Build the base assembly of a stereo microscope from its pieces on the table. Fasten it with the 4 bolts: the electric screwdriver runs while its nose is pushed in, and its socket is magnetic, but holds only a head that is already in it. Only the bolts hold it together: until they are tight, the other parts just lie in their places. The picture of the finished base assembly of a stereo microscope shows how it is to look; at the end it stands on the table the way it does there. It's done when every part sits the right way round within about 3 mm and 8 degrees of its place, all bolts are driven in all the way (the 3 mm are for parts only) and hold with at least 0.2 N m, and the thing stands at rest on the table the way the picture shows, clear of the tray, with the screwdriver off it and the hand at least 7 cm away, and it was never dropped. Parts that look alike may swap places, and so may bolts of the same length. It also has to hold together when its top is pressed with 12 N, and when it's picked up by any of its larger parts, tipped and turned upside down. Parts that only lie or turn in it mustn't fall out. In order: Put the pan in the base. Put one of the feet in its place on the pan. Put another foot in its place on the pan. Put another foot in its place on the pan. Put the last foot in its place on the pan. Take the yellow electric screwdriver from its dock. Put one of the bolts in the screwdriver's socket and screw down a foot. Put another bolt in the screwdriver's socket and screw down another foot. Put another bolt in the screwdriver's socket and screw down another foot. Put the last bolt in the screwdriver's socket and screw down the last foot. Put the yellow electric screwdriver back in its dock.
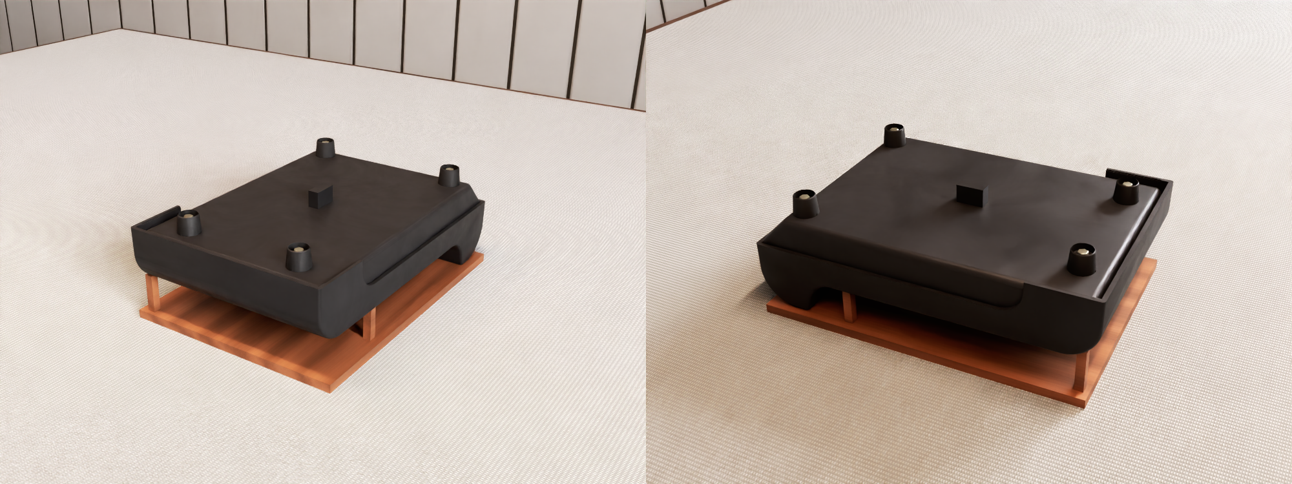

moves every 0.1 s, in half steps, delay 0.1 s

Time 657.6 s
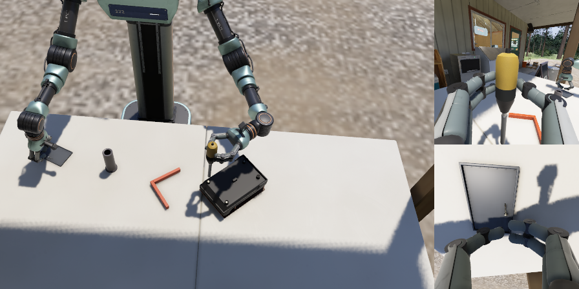C553 R354845484488599512469508405005t500488630i512511630m488510631e371781557 L520783452420495440440500580030t500523644i512476646m488476646e543779564

R504510502
R501504503
R499500502
hold
hold
hold
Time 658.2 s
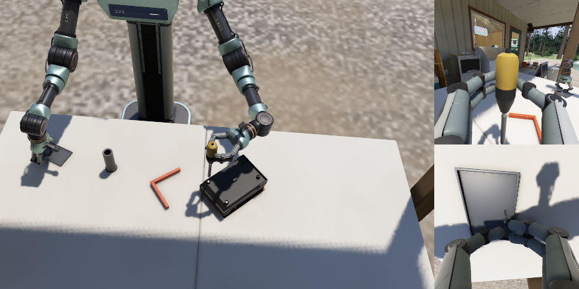C553 R355847484488599512469507405005t500488630i512511630m488510631e372781556 L520783452420495440440500580030t500523644i512476646m488476646e543779564

R498498504
R498500504
R499502502
R499502502
R499502502
hold
R499500502
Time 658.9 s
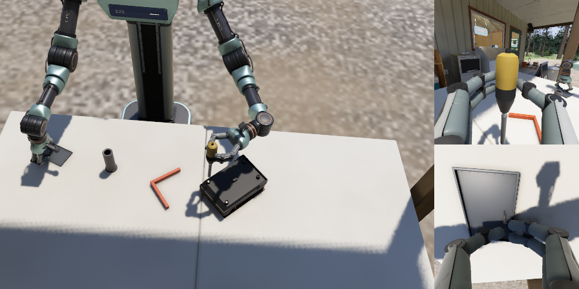C553 R355848483488599512469508405005t500488630i512511630m488510631e372781556 L520783452420495440440500580030t500523644i512476646m488476646e543779564

R499502502
hold
R500504504i500500501
hold
R498498504i500501502
hold
R498498504i500502502
Ri500502502
